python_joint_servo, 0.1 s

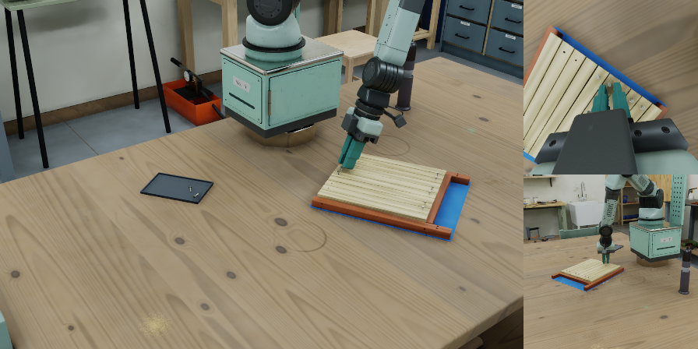R joints -39 55 -27 132 39 9 86, 299 -27 49, -8 -33 -94, -96 26 -1, 12. Camera 1258 -960 778, -71 50 -50, 58 82 0
arm.servo_j([-0.673, 0.966, -0.472, 2.312, 0.686, 0.155, 1.500])
arm.gripper.move(0.012)

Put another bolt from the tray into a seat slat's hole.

arm.servo_j([-0.618, 0.905, -0.462, 2.340, 0.651, 0.161, 1.445])
